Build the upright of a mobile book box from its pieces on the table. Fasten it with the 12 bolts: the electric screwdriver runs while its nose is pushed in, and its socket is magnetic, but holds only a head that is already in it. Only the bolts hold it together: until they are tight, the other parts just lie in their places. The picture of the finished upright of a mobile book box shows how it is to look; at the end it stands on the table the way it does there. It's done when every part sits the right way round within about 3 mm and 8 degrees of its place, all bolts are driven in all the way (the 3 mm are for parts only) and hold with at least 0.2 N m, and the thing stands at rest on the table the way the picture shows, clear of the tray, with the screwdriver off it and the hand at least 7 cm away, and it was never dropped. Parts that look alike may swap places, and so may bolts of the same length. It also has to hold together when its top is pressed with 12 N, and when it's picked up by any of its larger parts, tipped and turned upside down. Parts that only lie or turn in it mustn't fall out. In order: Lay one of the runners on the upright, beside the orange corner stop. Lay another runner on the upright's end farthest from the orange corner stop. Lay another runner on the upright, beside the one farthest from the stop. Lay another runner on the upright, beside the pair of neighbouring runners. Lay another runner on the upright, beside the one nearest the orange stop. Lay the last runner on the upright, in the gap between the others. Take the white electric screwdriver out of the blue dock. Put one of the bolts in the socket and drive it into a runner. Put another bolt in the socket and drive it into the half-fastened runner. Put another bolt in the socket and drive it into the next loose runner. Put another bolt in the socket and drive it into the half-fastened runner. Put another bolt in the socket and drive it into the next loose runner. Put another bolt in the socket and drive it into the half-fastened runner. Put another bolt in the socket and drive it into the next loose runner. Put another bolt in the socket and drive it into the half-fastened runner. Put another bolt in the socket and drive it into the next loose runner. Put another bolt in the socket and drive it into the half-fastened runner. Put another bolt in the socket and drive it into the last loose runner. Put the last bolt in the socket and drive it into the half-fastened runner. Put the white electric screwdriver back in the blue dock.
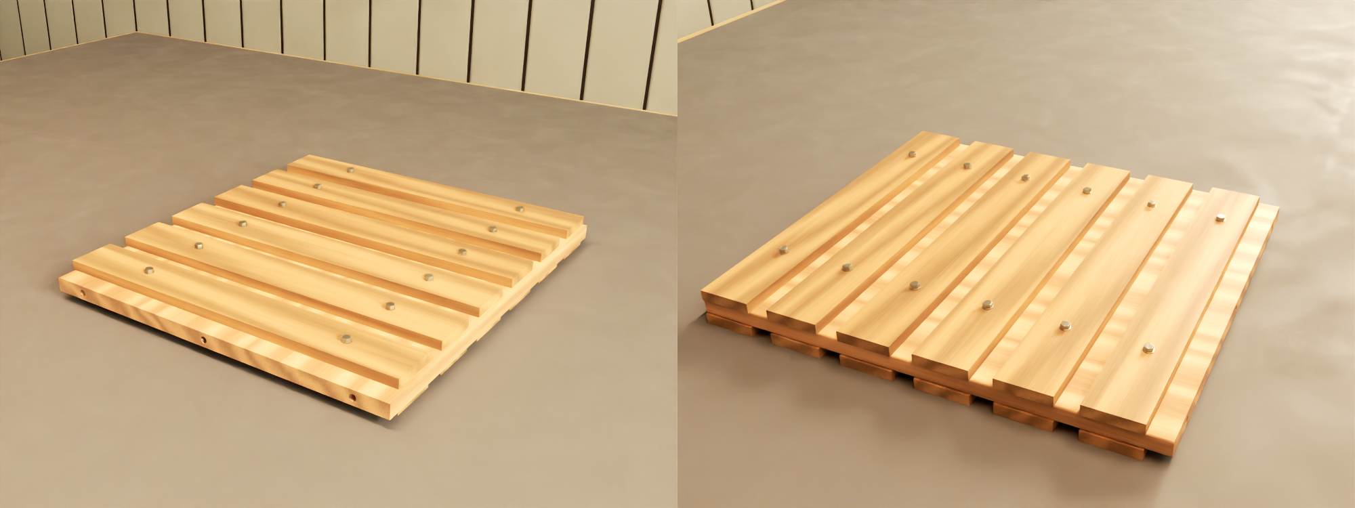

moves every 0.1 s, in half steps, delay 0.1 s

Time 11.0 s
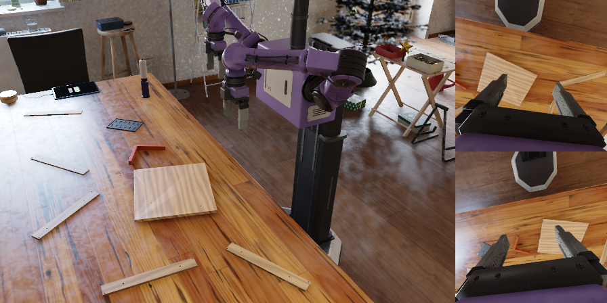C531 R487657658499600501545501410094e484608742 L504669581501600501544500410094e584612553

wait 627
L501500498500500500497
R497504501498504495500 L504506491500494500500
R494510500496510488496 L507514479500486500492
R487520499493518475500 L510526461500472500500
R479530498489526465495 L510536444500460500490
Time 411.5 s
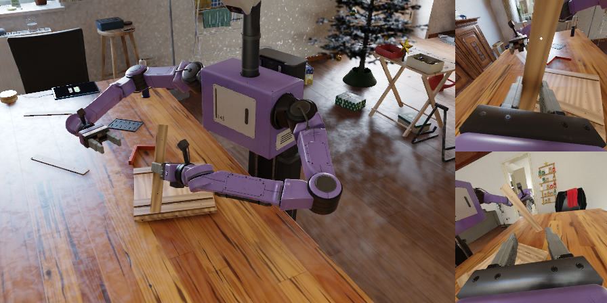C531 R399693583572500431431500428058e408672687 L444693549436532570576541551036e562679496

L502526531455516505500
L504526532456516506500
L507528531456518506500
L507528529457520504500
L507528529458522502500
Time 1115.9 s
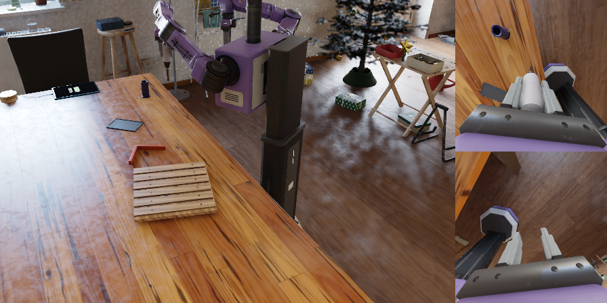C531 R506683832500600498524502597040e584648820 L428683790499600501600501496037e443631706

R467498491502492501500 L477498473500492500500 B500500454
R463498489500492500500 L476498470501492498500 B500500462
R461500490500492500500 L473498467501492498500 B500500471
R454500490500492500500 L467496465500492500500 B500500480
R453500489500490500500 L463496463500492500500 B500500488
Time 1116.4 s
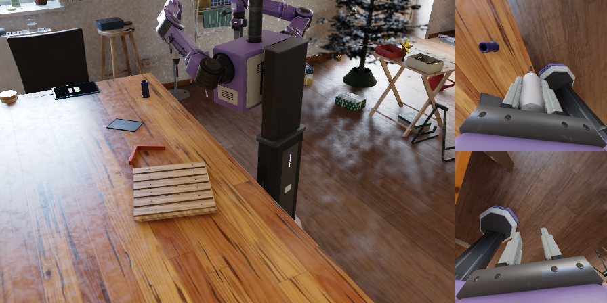C531 R514683834499600499530502596040e593645815 L434683796500600502600500490037e439628712

R453498489500490500500 L463496463500490500500 B502500496
R454498490500490500500 L467498465500490500500 B511500503
R456500492502492501500 L470498468498490499500 B526500509
R457504495500492500500 L470502474498492499500 B541500514
R461506501500494500500 L468504482498494499500 B552501517
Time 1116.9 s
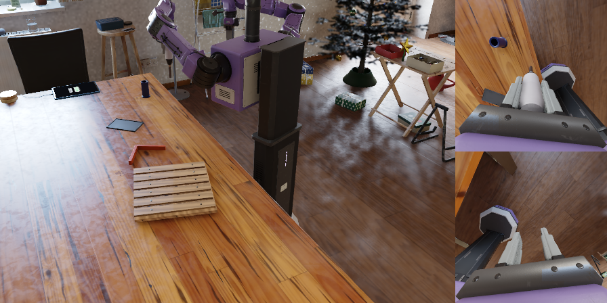C531 R497682837499600499522501598040e577642825 L420682794499600502600501498037e425626711

R468504500498494499500 L476504486498496499500 B558501519
R480500496 L486498486500496500500 B559501518
R493496495 L498494490500498500500 B555501516
R505496498 L504494495 B547501514
R512498498 L508494501500502500500 B535500510
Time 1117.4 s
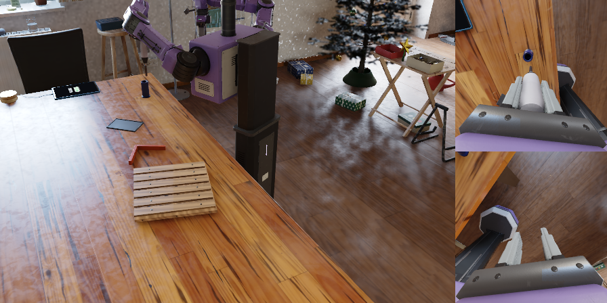C531 R460683855500600498513502599040e544641847 L387683804500600501600500507037e402626720

R517498501501502503500 L514496508 B520500505
R526496500501504503500 L519492512502504501500
R529494499 L522490509501504503500
R522494498500504500500 L517490507501504503500
R512498503 L508496508
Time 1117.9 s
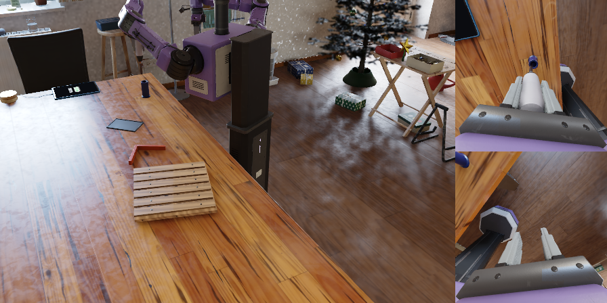C531 R461682857499600499514502599040e542642850 L387682808499600501600501505037e399626725

hold
R499502502
hold
hold
hold
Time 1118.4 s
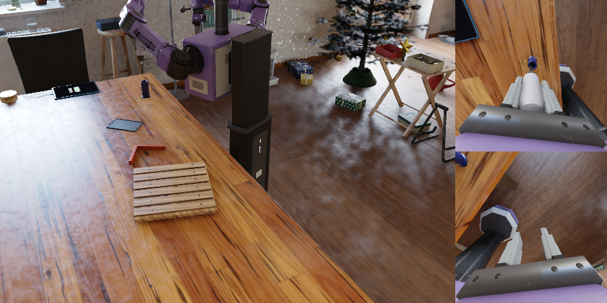C531 R461682857500600498515502599040e543642850 L387683809499600501600501505037e400626726

hold
hold
hold
hold
hold
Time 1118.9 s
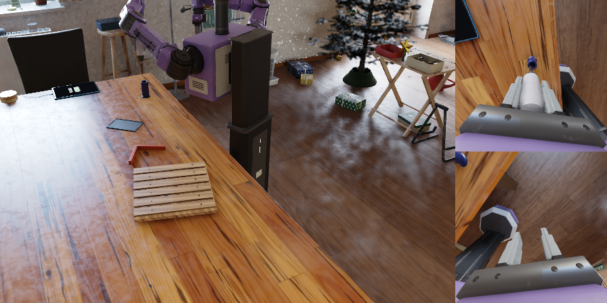C531 R461683857500600498515502599040e543642850 L387683809499600501600501505037e400626726

hold
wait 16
L503502499
L503514497
L505528493503500499500
L505538489
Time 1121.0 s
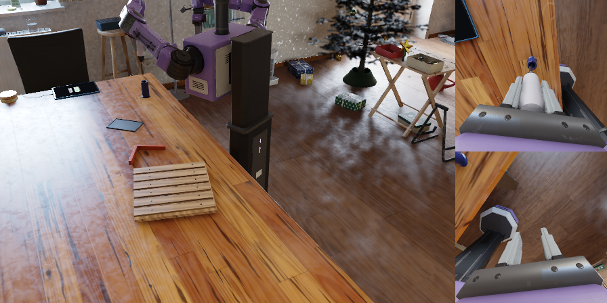C531 R461683857500600498515502599040e543642850 L388686808499600502600501505037e399627725

L505544487
L505548489
L502552494
L501558498
L500562500
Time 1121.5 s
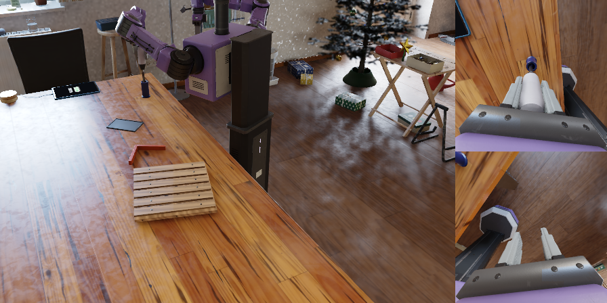C531 R461682857500600498515502599040e543642850 L388697807499600502600500505037e395631723

L500564500
L498558499
L498548499
L499532497
L501516498
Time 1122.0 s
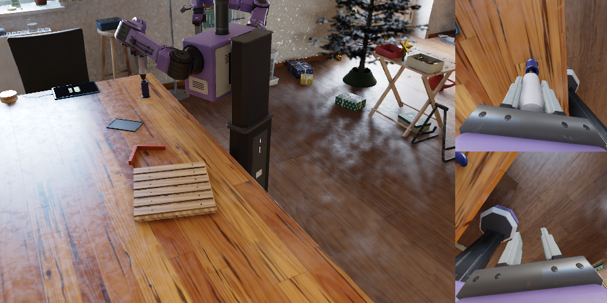C531 R461683857500600498515502599040e543642850 L388709807500600502600500505037e393637724

L501504498
hold
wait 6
L502502501
L502508501
L504510502
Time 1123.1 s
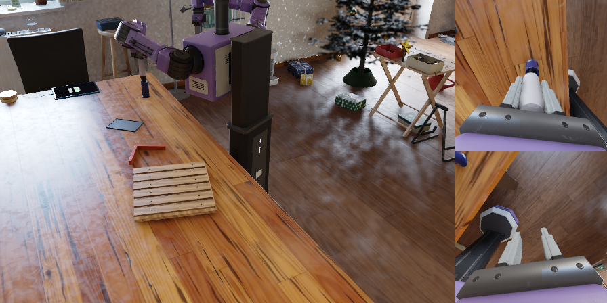C531 R461683857500600498515502599040e543642850 L388711807500600502600500505037e393638724

L504510502
L504510500
L500498500500500500500
L501498498501500498500
hold
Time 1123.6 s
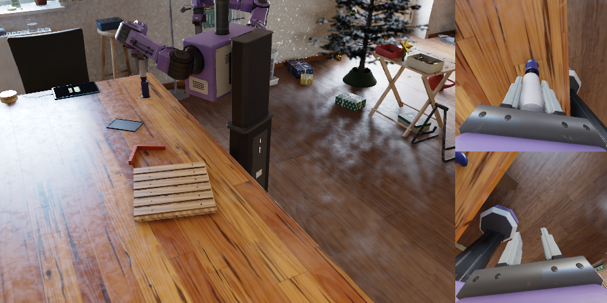C531 R461683857500600498515502599040e543642850 L388711807499600502600501505037e393638725

hold
hold
L502498501
hold
hold
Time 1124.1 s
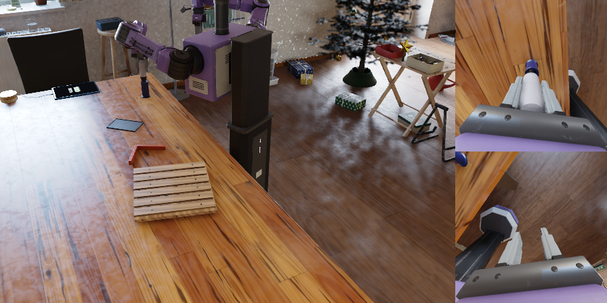C531 R461682857500600498515502599040e543642850 L388711807499600502600501505037e393638725

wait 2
L501496498
L503498499501500498500
L503502499
L501506498
L501506498
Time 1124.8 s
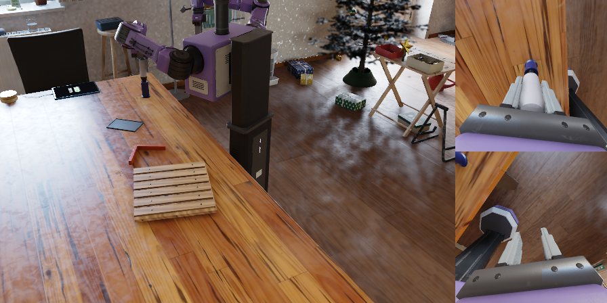C531 R461683857500600498515502599040e543642850 L388712807500600503600500505037e393639724

L500506500
L501506498
L501506498
L501504498
L501504498
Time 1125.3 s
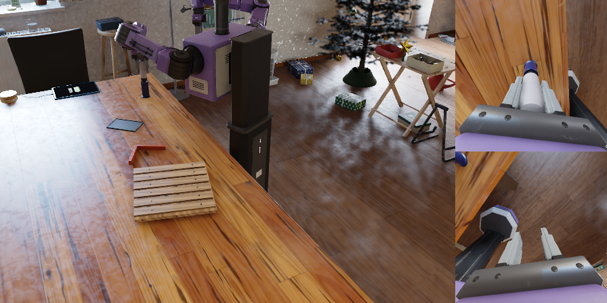C531 R461683857500600498515502599040e543642850 L388713807500600503600500505037e393640724

hold
L501504498500500500500
hold
hold
L500504500500500500500
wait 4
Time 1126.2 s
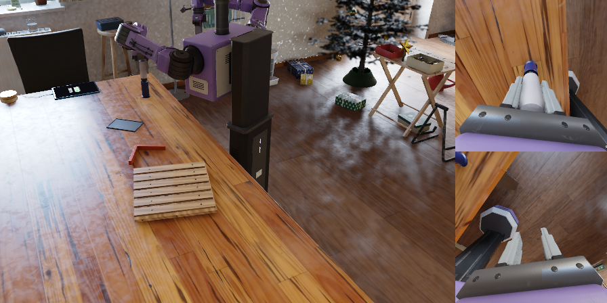C531 R461682857500600498515502599040e543642850 L388713807500600504600500505037e393640725

hold
hold
hold
Le493514497
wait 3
L498508499500500500525
hold
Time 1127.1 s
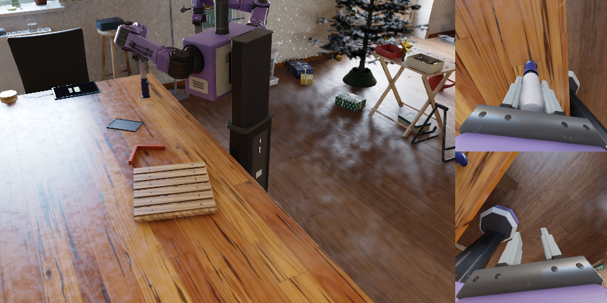C531 R461682857500600498515502599040e543641850 L388714807500600503600500505051e392642724

hold
L500500500
hold
L503488499
L503474499502500501503
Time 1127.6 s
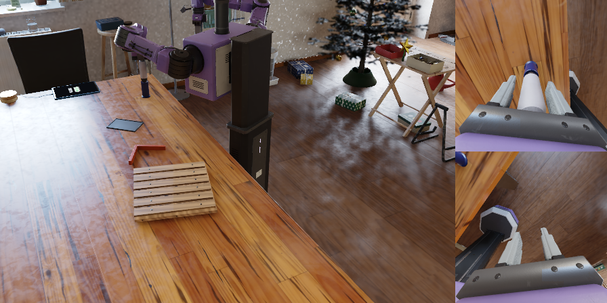C531 R461682857500600498515502599040e543641850 L388714807500600503600500505062e392642724

L501452498
L499434497
L499418497
L501410498498500499504
L501408498
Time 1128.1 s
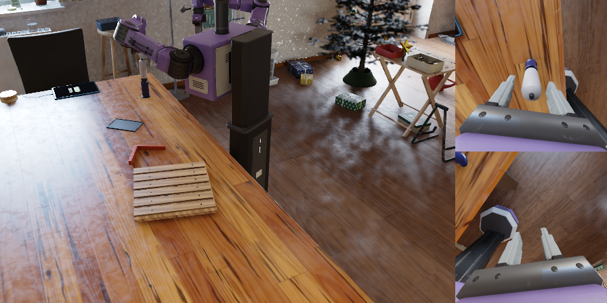C531 R461682857500600498515502599040e543641850 L388700807499600504600500505069e393635722

L498410499
L496422500
L496440500
L498462499
L500482500500500500504
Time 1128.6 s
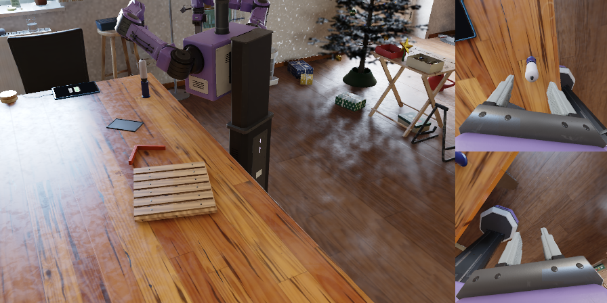C531 R461682857500600498515502599040e543641850 L388684807500600504600500505069e396628722

hold
hold
L500500500500500500497
hold
hold
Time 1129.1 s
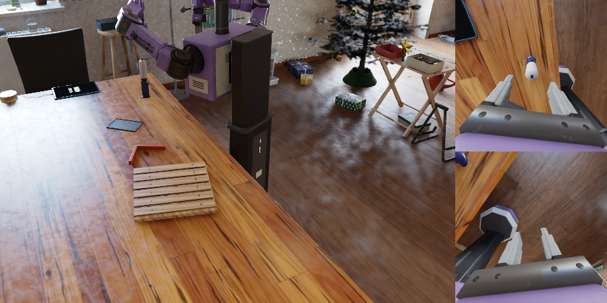C531 R461682857500600498515502599040e543641850 L388684807500600504600500505070e396628722

hold
hold
hold
hold
hold
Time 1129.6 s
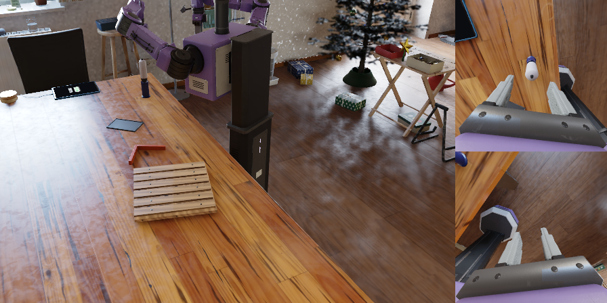C531 R461682857500600498515502599040e543641850 L388684807500600504600500505070e396628722

hold
hold
hold
hold
hold
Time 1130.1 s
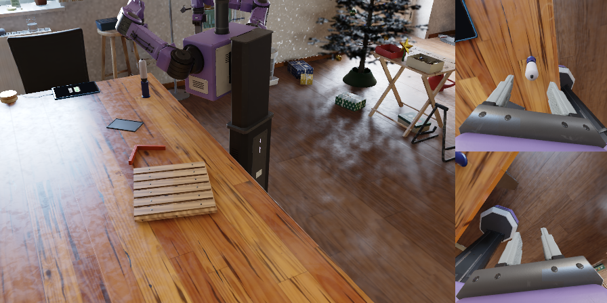C531 R461682857500600498515502599040e543641850 L388684807500600504600500505070e396628722

done
